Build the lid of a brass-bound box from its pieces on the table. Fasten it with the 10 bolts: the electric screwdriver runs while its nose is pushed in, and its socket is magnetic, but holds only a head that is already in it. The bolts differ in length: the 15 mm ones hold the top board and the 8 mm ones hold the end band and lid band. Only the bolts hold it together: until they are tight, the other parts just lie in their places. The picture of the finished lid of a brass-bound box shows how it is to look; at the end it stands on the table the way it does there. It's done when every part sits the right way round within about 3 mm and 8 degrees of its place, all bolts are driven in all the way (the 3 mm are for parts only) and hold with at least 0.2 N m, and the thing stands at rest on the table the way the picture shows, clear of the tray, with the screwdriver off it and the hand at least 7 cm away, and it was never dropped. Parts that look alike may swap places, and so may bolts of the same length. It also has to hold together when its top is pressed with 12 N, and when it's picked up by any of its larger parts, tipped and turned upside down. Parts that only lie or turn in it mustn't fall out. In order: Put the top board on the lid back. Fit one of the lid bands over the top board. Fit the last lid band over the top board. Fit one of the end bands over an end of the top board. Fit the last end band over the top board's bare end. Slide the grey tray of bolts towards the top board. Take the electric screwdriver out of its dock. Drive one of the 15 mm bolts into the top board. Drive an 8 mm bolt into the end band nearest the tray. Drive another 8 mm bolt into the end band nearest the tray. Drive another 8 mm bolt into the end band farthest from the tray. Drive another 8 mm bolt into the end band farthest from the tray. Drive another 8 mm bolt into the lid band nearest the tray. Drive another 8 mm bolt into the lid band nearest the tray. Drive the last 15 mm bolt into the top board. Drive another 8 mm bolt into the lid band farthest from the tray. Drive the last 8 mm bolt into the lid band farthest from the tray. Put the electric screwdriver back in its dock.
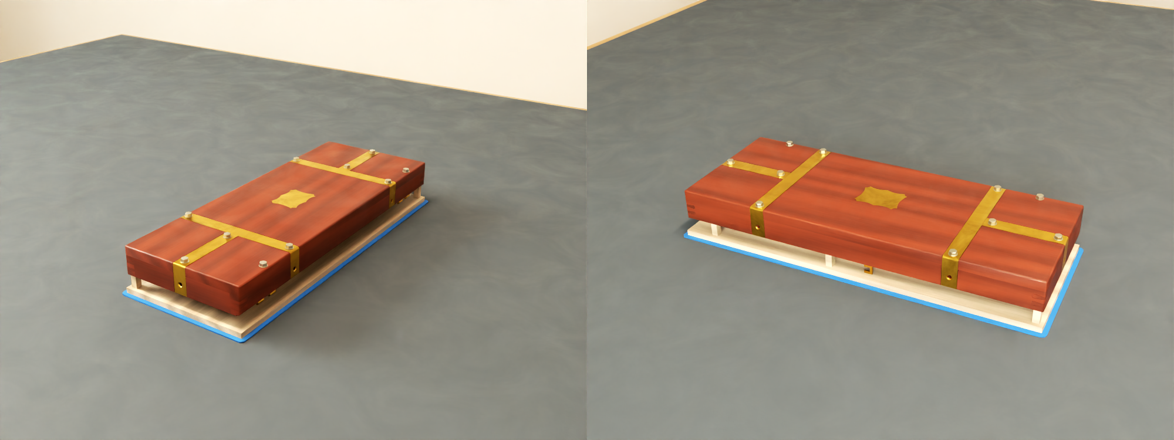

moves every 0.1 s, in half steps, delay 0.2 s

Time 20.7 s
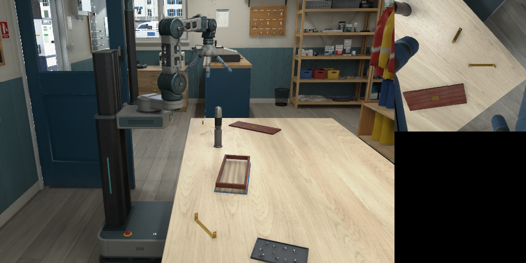C516 R517560741499600500508500600140t500421657i624500638m500580658r376500638e470496689

R574564521500516497500t500513500m500488500
R573564520500518497500t500505500m500488500
R574566521500518497500t500505500m500495500
R574566521501518499500m500495500
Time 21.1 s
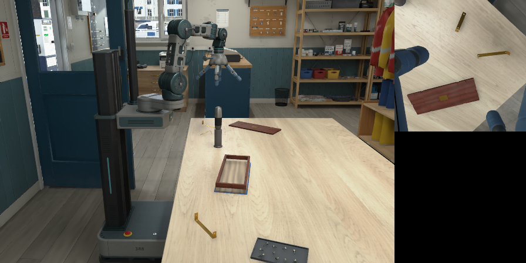C516 R532573745498600500520500598109t500438657i624500638m500566657r376500638e482498699

R573566522501518499500t500506500i499500501m500494500r501500501
R573566522500516497500t500512499i496500503m500482498r504500503
R574564524500516497500t500499500i497500503m500499500r503500503
R574560524500518497500t500496500i501500499m500504500r499500499
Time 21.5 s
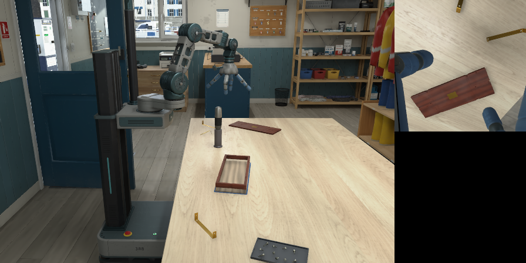C516 R547587750498600500533501595096t500443657i624500638m500558657r376500638e495504709

R576560525500518497500
R573562528500518497500
R573562528501518499500
R573562525503518497500e560562535
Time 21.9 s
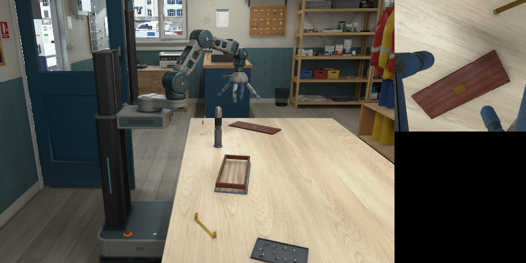C516 R563600755498600500544501590097t500442657i623500639m500558657r377500639e509514718

R574560524502516496500
R574558524500516497500
R568558524500516497500
R562562519500514497500
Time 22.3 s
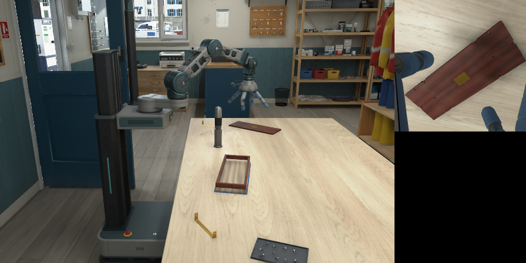C516 R578614761499600501555500583098t500441657i624500639m500558657r376500639e522527727

R543556511500510497500
R521546505
R504528502
R500510500
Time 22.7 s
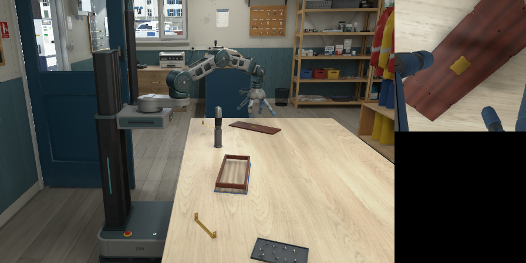C516 R589626764498600500562501578098t500441657i624500639m500558657r376500639e529539732

hold
hold
hold
hold
